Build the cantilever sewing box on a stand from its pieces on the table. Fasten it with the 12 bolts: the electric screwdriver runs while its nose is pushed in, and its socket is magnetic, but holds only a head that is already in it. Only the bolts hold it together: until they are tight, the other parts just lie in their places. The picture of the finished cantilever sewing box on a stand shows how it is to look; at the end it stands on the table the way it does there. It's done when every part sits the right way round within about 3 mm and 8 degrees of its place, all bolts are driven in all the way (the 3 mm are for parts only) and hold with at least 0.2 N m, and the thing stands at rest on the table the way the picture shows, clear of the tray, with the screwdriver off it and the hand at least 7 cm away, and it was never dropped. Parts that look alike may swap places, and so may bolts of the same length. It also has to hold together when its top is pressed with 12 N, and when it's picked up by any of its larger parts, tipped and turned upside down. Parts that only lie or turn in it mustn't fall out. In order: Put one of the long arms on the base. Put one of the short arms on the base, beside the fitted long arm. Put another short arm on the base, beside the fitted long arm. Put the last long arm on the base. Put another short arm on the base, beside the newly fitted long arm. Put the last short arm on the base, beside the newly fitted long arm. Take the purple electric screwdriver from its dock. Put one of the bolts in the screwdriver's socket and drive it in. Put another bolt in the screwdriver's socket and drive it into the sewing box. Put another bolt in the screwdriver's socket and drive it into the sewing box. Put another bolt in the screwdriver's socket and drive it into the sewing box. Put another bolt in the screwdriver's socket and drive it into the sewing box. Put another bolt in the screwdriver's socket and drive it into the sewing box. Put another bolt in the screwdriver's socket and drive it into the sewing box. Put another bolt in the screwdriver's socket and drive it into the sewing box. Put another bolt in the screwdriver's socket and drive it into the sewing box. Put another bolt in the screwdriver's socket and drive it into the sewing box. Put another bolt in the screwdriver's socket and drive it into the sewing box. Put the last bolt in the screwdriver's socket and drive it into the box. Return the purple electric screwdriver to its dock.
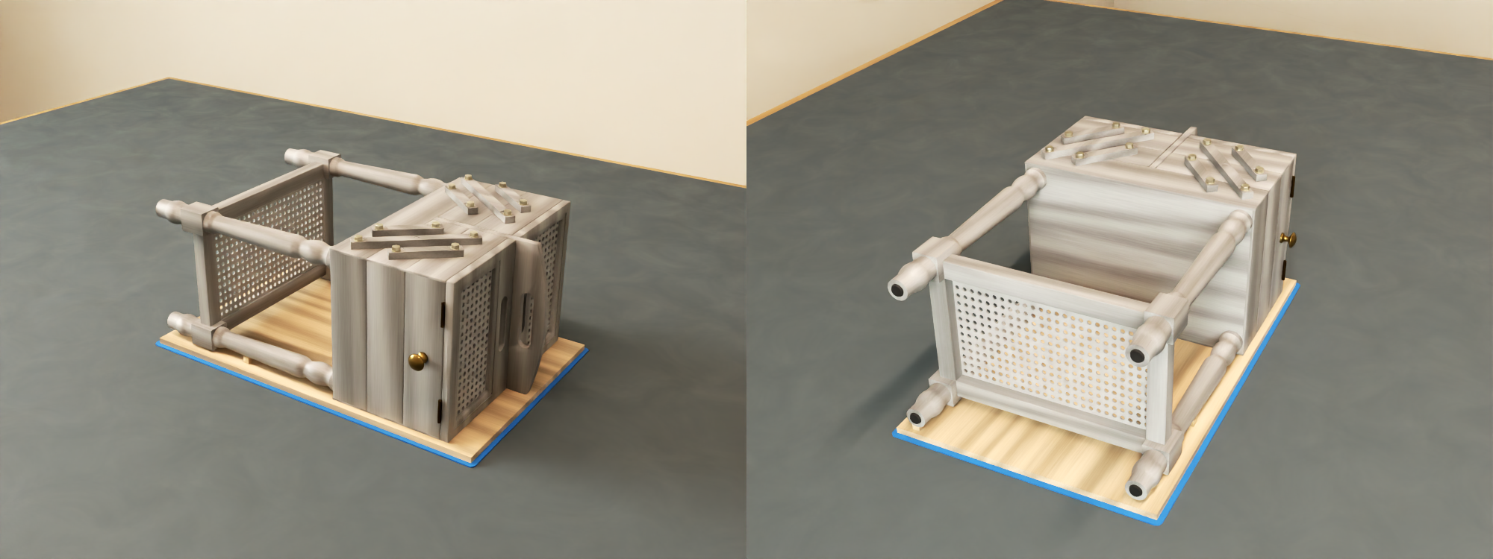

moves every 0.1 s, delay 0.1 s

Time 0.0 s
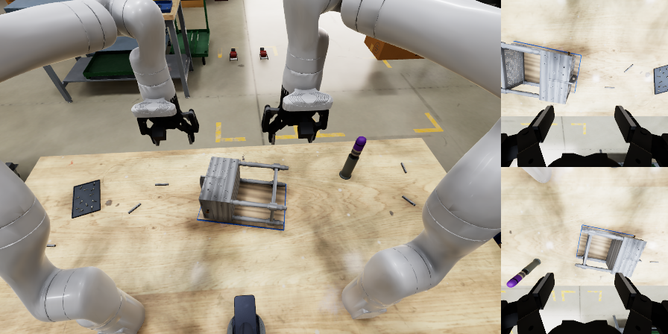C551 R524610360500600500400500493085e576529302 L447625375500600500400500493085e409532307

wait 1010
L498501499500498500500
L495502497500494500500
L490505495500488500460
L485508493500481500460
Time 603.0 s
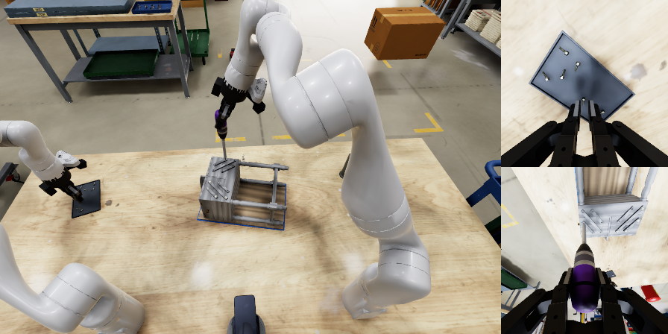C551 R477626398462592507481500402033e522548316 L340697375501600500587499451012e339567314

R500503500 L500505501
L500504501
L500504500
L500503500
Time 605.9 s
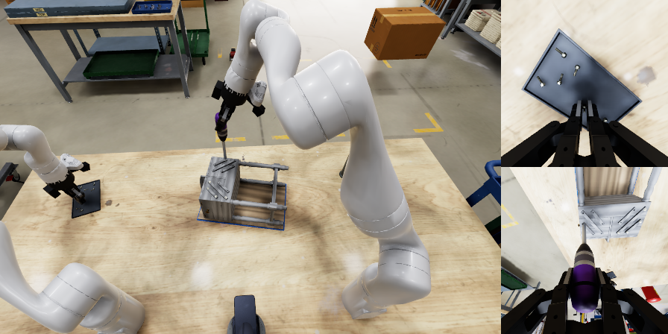C551 R477628398463592507481500402033e521548316 L340701376500600500587500450006e338569317

R500505499 L500500502
R501506499 L500500502
L500500502500500500506
R500505500
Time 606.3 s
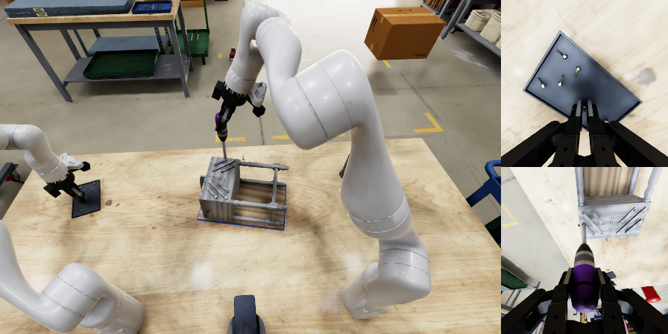C551 R477629398462592508481500402033e522548315 L340701376500600500587500450006e338569317

hold
R500506500
hold
hold
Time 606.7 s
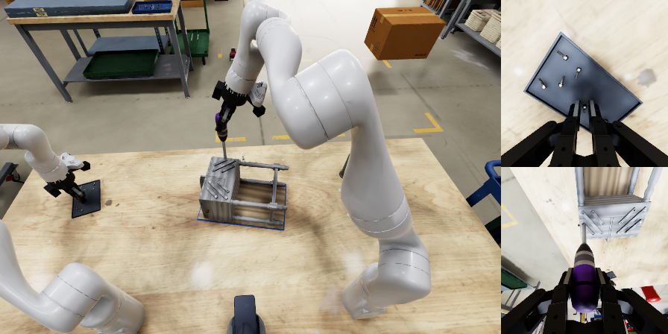C551 R477629398462592507481500402033e521548316 L340701376500600500587500450012e338569317

R499506500
R499506501
hold
hold
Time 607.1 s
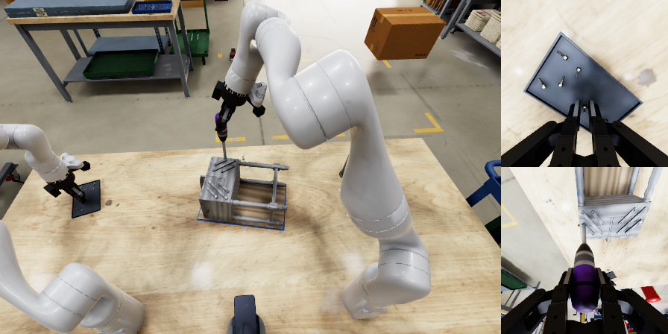C551 R477629398462592507481500402033e521548316 L340701376500600500587500450012e338569317

R500506500 L500499500
R500506499 L499499498
L498499497
L497500495
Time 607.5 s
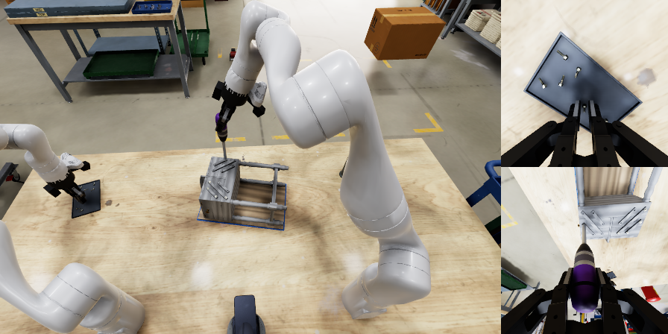C551 R477629398462592507481499402033e521548316 L340701376500600500587500450012e338569317

R500506500 L497500495
L497500496
L497501497
hold
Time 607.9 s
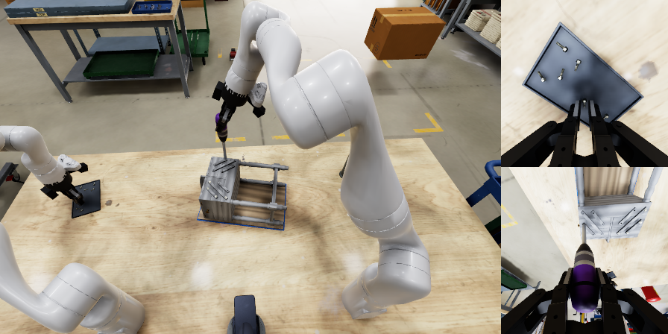C551 R477629398462592507481500402033e521548316 L339701374500600500587500450012e338569315

L499502499
R499506500 L500502500
L500502500500500500494
L500502500500500500494
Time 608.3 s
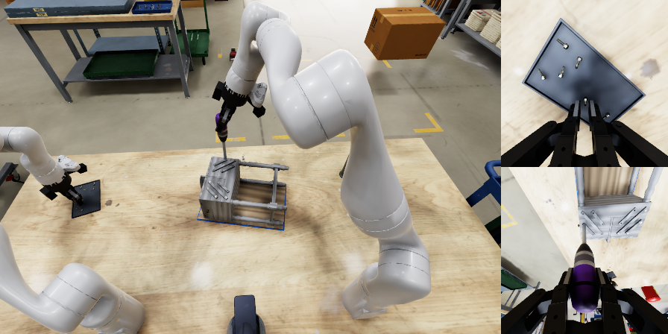C551 R477629398462592507481500402033e521548316 L339701374500600500587500450012e337569315

R500506500 L500502500500500500494
hold
hold
hold
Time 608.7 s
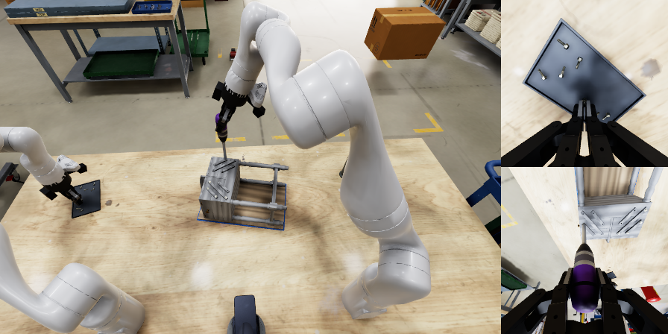C551 R477629398462592507481500402033e521548316 L338701374500600500587500450002e337569315

hold
hold
hold
hold
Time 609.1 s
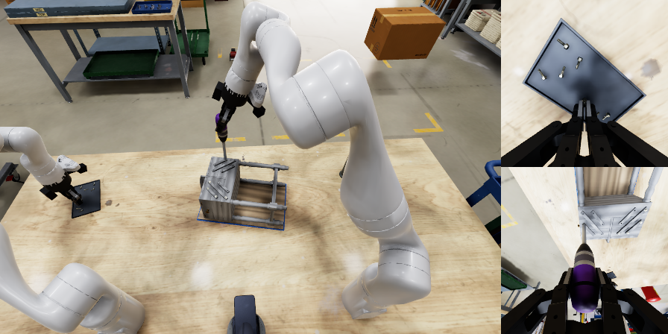C551 R477629398462592507481500402033e521548316 L338701374500600500587500450002e337569315

hold
hold
hold
hold
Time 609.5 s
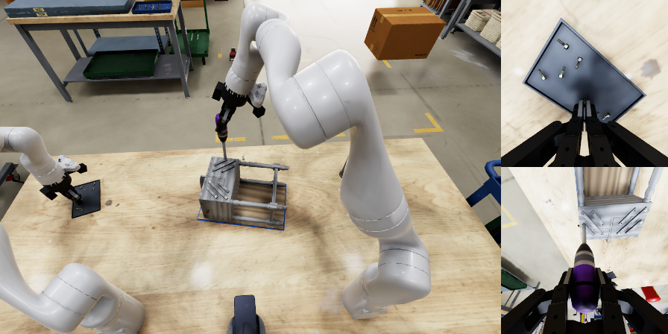C551 R477630398462592507481500402033e521548316 L338701374500600500587500450002e337569315

hold
hold
hold
hold
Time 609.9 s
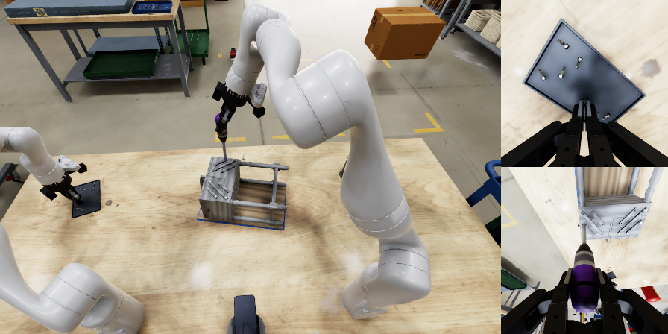C551 R477630398462592507482500402033e521548316 L338701374500600500587500450002e337569315

hold
hold
hold
hold
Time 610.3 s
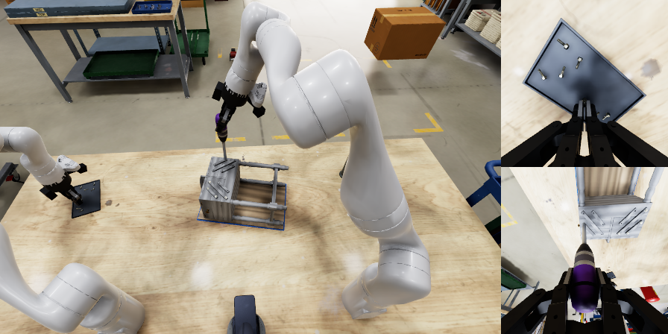C551 R477630398462592507481500402033e521548316 L338701374500600500587500450002e337569315

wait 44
R500504499 L500500500
R500502499 L500497500
R500499499 L503491501500501499500
R500495499 L506484503500502499500
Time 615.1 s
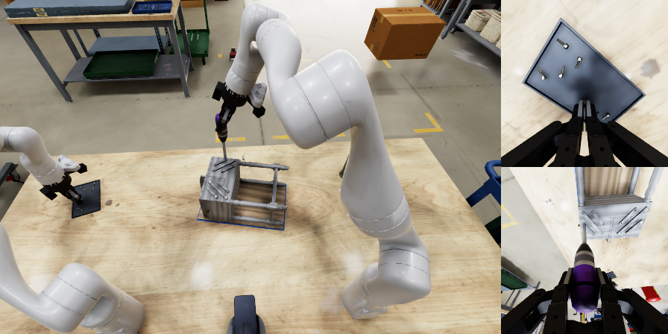C551 R477629398462592507481500402033e521548316 L339701374501600500587499450002e337569315

R500490499 L514481503500504497500
R501484500e500500500 L522481503501506494500
R501482500 L532482503501508491500e495500489
R500489500 L540482504502511490500
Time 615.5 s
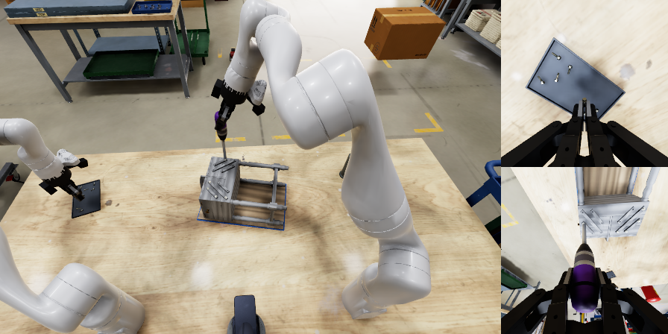C551 R477626398462592508481500402033e522548315 L344694375505600500584496446002e339566312

L545484504502512489500
R500497501 L547484505502512488500
L548483506503512488500e491509497
L547482505504512488500
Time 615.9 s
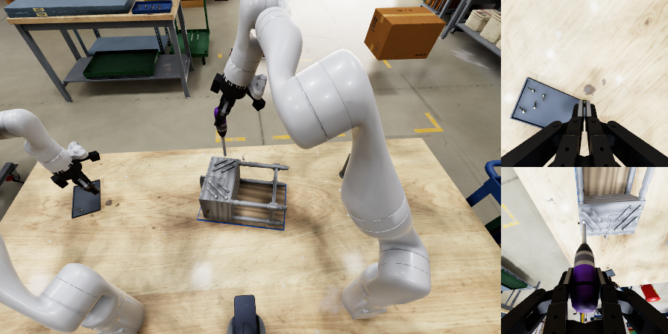C551 R477623398463593507481500402033e522548316 L362686377520598501572486432002e337567309

L546484504504512488500
L546486504504512488500
L548486504505512488500
L548484505506511488500
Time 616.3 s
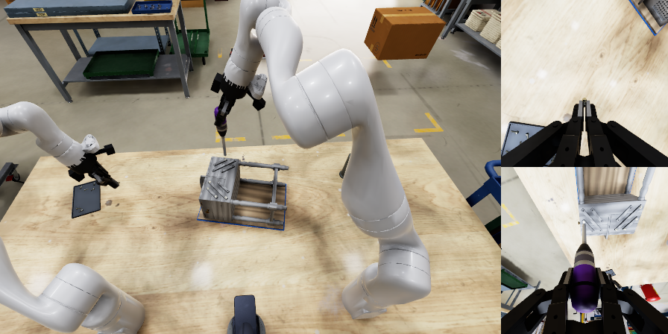C551 R477623398462592507481500402033e522548316 L382679379536593502556480420002e334570309

L546482506507511488500e489517504
L544481506507511488500
L544482505507511488500
L545483505507510489500
